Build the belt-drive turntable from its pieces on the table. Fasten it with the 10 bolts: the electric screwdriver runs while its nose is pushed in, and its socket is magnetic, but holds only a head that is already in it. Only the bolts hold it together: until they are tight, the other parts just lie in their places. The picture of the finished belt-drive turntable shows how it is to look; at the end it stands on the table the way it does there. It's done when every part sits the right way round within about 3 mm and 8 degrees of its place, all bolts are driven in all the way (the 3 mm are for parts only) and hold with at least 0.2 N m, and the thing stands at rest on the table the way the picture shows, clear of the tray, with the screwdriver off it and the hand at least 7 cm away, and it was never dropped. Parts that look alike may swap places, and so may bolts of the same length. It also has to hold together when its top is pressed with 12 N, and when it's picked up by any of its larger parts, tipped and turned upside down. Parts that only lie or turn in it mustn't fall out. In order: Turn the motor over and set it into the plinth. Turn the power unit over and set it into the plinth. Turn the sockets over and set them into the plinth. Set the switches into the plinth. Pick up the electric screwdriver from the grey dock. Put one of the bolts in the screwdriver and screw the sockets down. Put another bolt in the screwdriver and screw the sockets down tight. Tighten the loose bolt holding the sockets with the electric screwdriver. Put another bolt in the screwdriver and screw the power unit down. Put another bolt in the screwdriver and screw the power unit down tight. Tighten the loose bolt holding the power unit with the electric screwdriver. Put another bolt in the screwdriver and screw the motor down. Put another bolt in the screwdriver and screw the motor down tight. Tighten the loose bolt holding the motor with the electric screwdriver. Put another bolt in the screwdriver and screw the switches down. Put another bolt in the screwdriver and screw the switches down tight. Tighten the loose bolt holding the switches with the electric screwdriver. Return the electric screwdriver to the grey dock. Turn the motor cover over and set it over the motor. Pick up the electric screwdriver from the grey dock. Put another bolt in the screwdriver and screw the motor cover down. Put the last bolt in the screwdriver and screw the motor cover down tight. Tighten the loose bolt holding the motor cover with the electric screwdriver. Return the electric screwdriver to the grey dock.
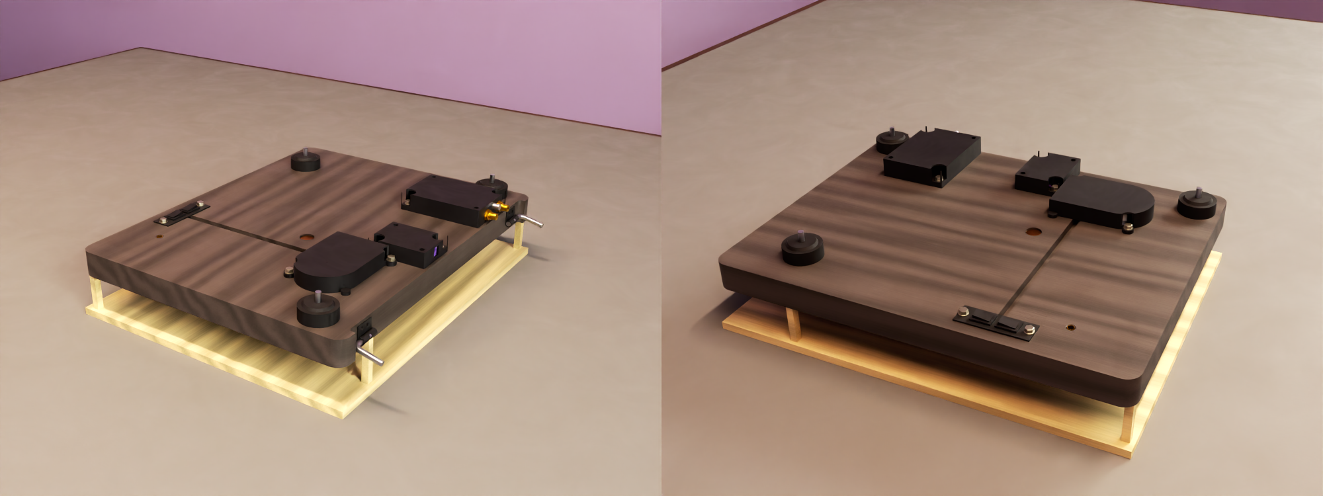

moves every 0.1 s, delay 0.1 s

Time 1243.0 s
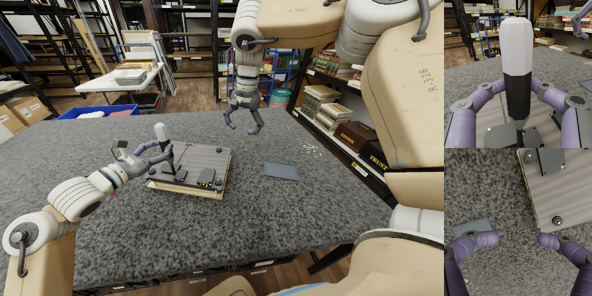C539 R515573358495600500416496553044t500470630i500530630e553499318 L451577347545510589589496455025t500521646i500479645e425602241 E472539

Le493500498
hold
hold
hold
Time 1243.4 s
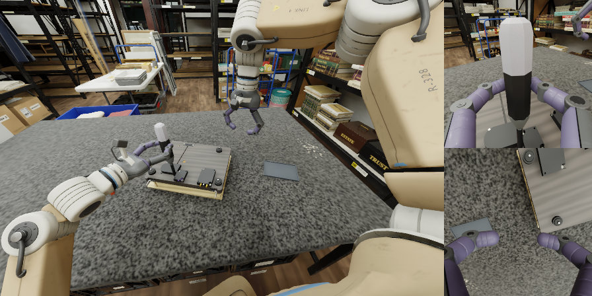C539 R515573358495600500416496553044t500470630i500530630e553499318 L451577347545510589589496455025t500521646i500479645e424602241 E472539

hold
hold
hold
hold
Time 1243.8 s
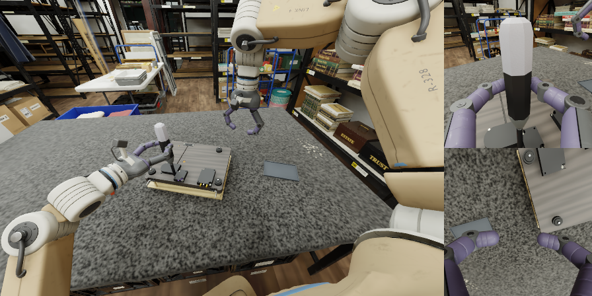C539 R515573358495600500416496553044t500470630i500530630e553499318 L451577347545510589589496455025t500521646i500479645e424602241 E472539

hold
hold
hold
hold
